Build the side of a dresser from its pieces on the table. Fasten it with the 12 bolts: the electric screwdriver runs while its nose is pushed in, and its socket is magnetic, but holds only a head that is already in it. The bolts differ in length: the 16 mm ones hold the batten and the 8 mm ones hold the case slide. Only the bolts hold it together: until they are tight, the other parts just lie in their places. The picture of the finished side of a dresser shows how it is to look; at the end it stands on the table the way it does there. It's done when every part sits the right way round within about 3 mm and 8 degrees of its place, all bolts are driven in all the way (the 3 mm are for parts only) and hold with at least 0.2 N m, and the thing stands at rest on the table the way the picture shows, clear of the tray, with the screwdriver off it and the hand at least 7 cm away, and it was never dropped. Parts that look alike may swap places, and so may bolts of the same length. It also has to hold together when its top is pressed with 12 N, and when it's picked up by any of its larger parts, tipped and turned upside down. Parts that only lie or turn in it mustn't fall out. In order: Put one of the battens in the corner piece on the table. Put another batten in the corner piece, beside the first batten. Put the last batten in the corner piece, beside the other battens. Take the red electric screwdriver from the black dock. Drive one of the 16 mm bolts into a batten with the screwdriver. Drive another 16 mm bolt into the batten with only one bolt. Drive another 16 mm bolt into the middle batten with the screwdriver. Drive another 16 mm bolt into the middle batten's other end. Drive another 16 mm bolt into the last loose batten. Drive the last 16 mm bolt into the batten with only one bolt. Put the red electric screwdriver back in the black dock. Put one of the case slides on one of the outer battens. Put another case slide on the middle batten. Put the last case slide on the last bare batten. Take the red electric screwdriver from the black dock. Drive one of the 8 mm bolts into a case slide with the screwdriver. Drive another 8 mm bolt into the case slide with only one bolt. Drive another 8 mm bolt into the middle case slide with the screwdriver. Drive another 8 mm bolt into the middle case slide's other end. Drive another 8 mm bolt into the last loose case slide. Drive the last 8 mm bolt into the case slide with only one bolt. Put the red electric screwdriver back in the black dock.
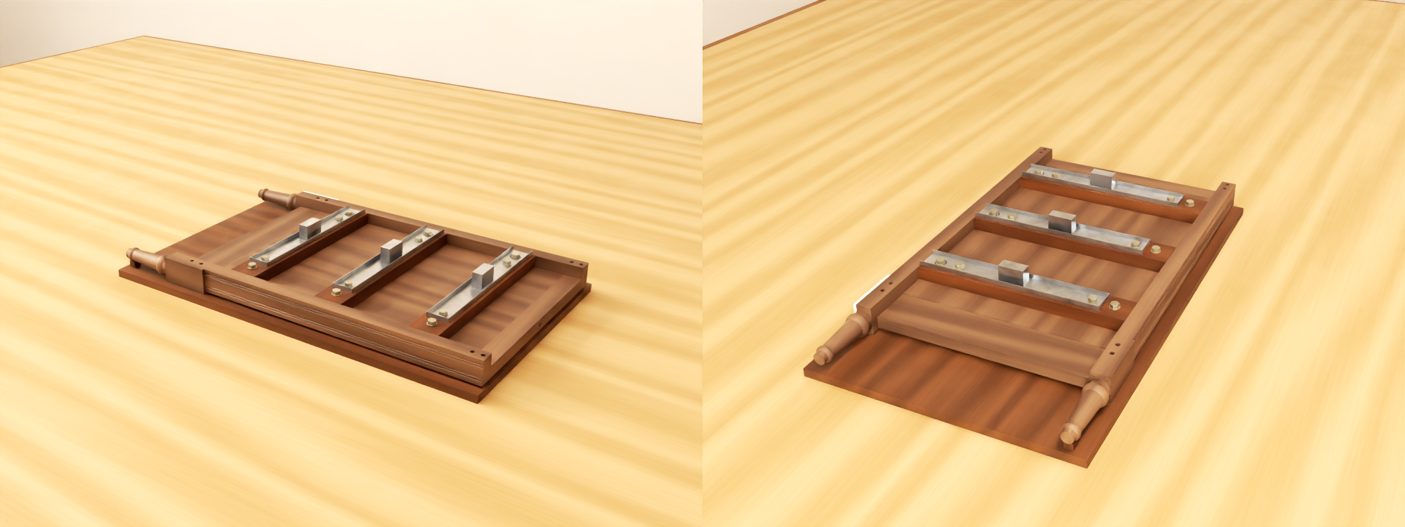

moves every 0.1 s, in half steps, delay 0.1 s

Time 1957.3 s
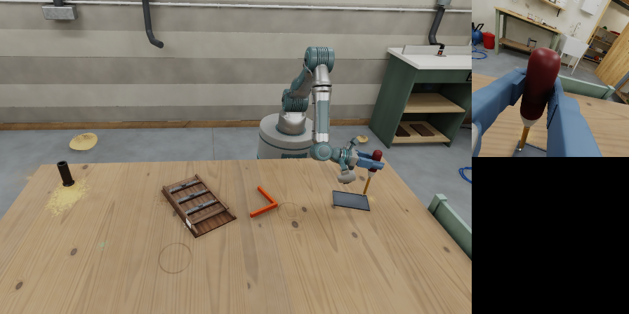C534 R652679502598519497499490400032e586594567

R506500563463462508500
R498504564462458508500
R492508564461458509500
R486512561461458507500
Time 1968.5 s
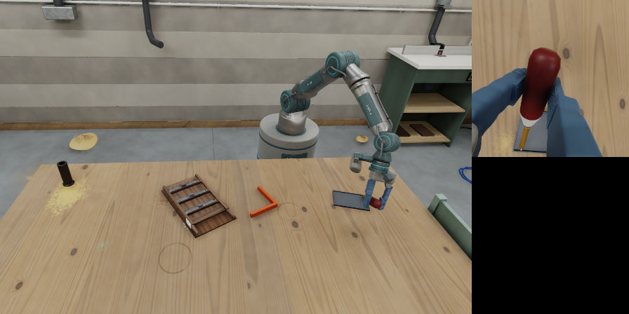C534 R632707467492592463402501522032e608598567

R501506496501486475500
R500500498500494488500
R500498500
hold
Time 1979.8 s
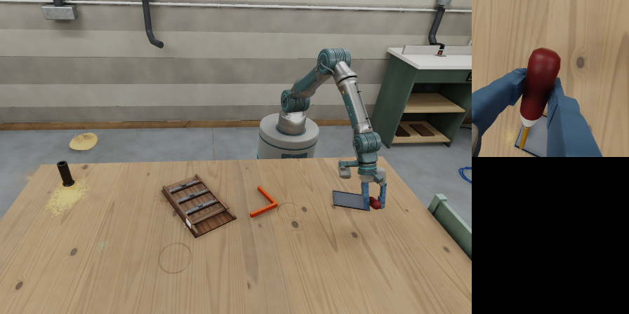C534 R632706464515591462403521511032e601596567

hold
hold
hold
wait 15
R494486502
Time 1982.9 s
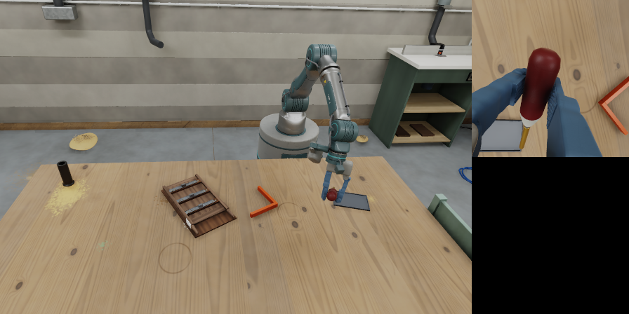C534 R581691461484594471410498543032e586593568

R391474500502522517500
R393472501500522516500
R393472505499522517500
R392470505497522517500
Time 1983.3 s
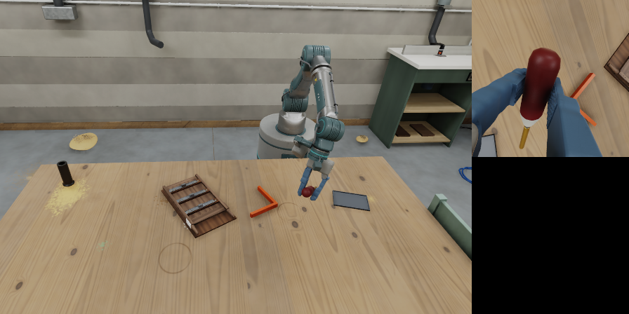C534 R558686461470592475419488557032e581594567

R390468507497522518500
R388468507498524518500
R391468504497524520500
R393470503495524520500
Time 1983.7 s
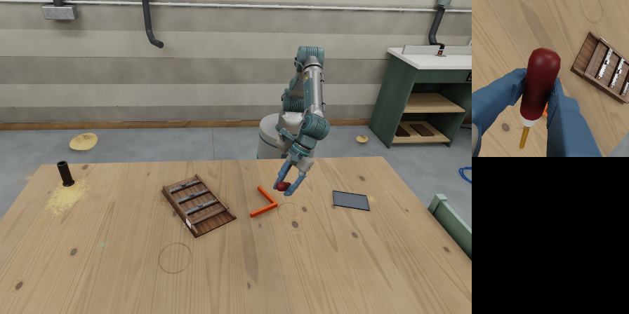C534 R535681462455587480431480570032e575596565

R393470506494524521500
R393468512495524521500
R394468512493524522500
R399468511491524523500
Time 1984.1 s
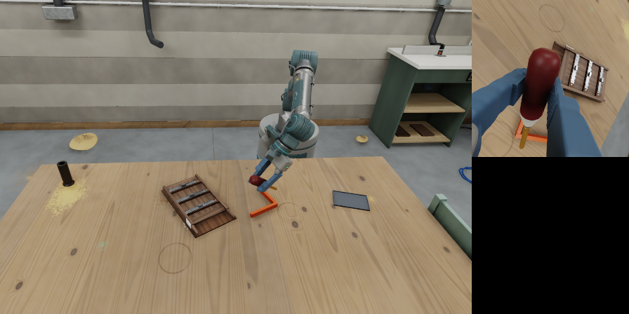C534 R515676463442580485445475580032e570598563

R401470512490524524500
R404472512490522526500
R408472514489522526500
R411474516488524526500
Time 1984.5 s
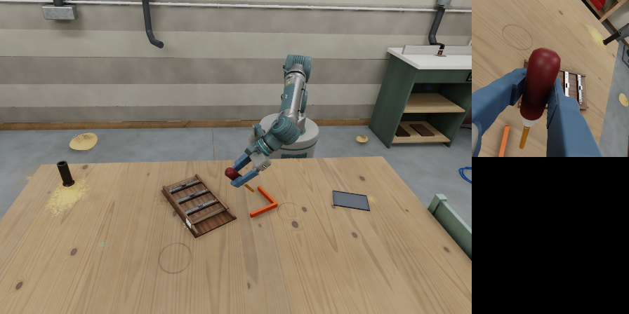C534 R491670465425566492467473590032e563604560

R413474516487524527500
R416478519486522527500
R422478519485520529500
R429482521484522532500
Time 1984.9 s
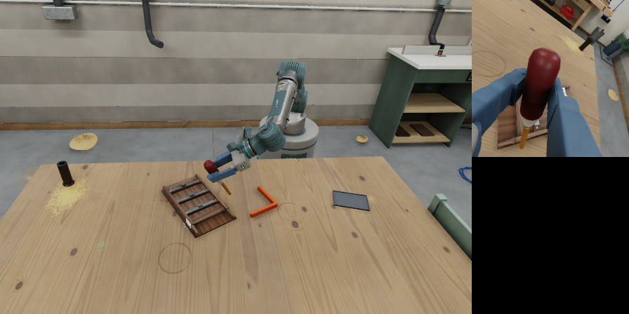C534 R475667468415553499485477596032e559608557

R434488521481522532500
R442496520480522534500
R451504521480520535500
R466516520482516532500
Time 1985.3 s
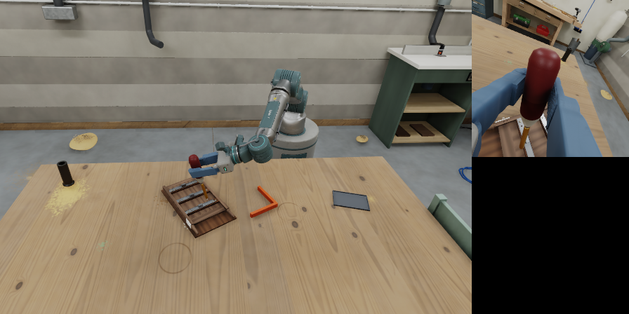C534 R460666472405530509507491599032e553618552

R479522517485512527500
R487524511491508519500
R491526505495504509500
R494520503498502502500
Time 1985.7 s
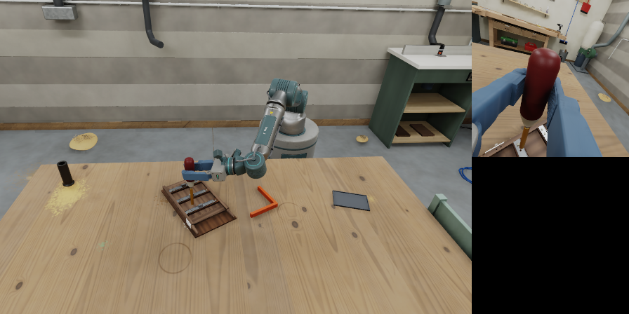C534 R456671474402517514514500599032e551624549

hold
hold
R503494504498500500500
hold
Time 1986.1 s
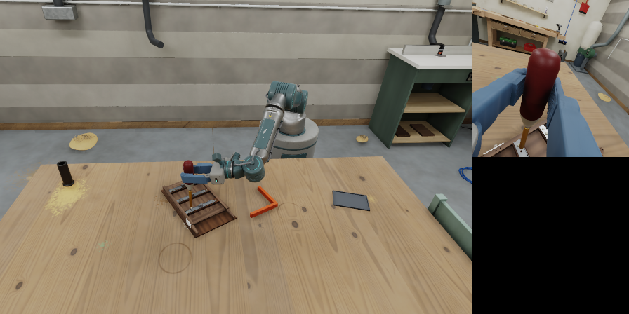C534 R455673474402517514514500599032e550627548

hold
hold
hold
hold
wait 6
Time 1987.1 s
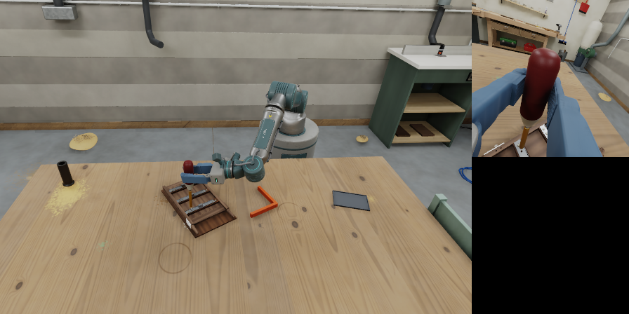C534 R455673474402517514514500599032e550627548

hold
hold
hold
hold
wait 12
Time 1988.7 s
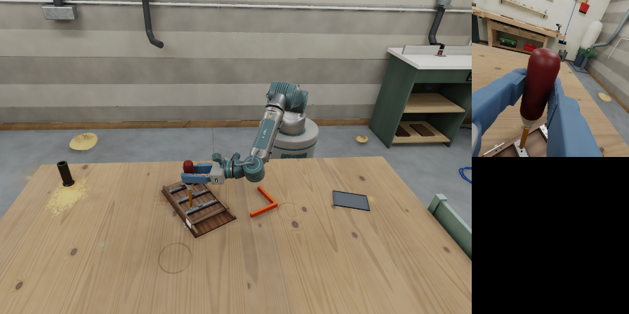C534 R455673474402517514514500599032e550627548

hold
hold
hold
hold
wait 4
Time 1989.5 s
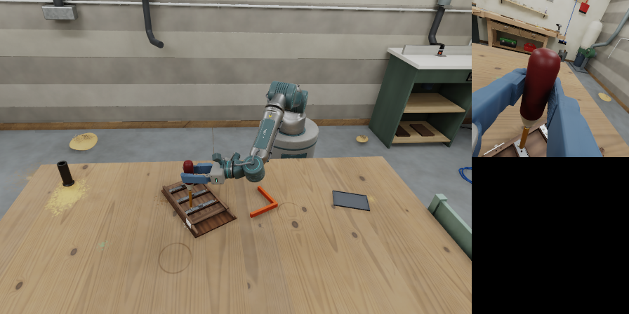C534 R455673474402517514514500599032e550627548

hold
hold
hold
hold
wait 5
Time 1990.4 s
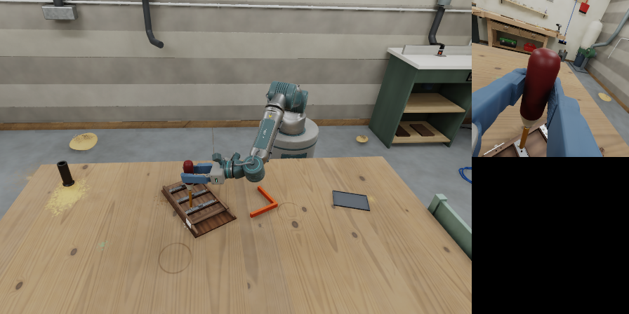C534 R455673474402517514514500599032e550627548

hold
hold
hold
hold
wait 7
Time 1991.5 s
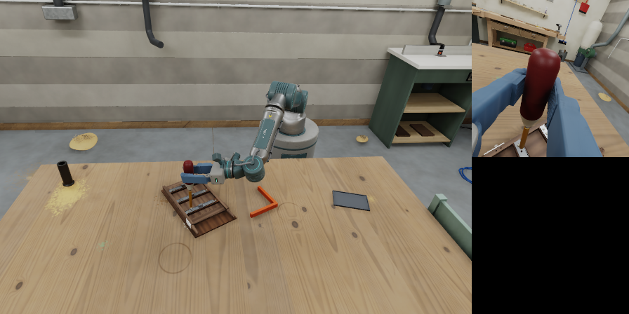C534 R455673474402517514514500599032e550627548

hold
hold
hold
hold
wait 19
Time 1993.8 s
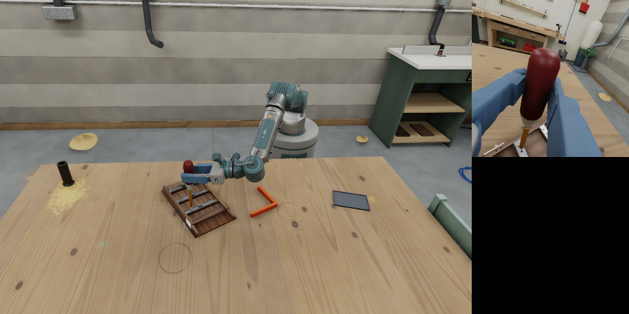C534 R455673474402517514514500599032e550627548

hold
hold
hold
hold
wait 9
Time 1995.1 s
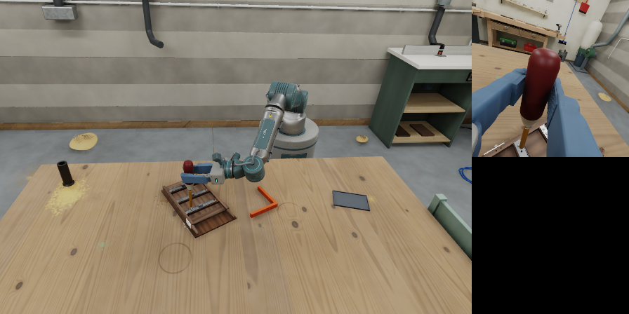C534 R455673474402517514514500599032e550627548

hold
hold
hold
hold
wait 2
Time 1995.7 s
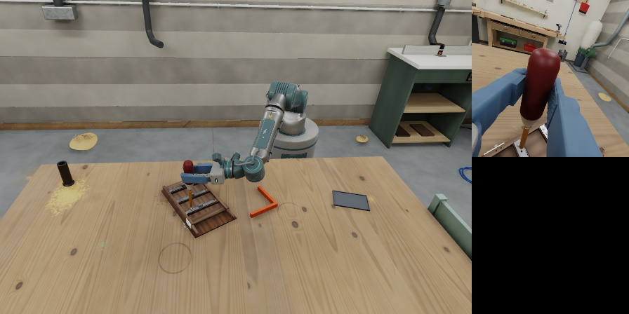C534 R455673474402517514514500599032e550627548

hold
R503496504
R505500507
R505504507
R505504505
R503504504
